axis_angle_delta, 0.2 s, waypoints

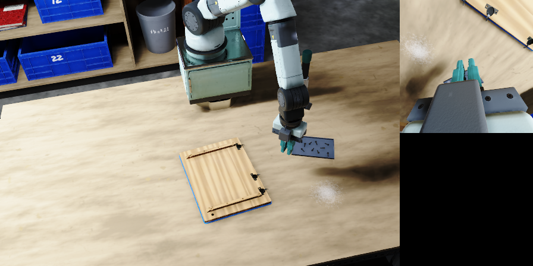R 461 144 120, 0 1 -100, -69 -73 0, 11. Camera 1352 -247 1173, -70 9 -71, 18 98 -6

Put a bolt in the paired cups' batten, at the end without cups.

position: -2.3 4.5 0.6; rotation: 0.00 0.00 1.00 8.5
